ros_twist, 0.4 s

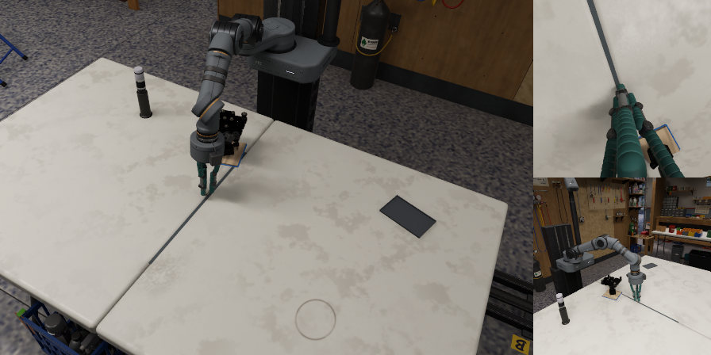R 706 71 28, 12 -1 -99, 41 -91 6, 18. Base. Camera 1547 648 1098, -65 -29 -71, -44 90 4

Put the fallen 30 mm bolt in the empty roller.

twist: {linear: {x: 0.002, y: -0.001, z: -0.008}, angular: {x: 0.00, y: 0.00, z: 0.02}}
gripper: {position: 0.018}
cmd_vel: {linear: {x: 0.000, y: 0.000}, angular: {z: 0.000}}
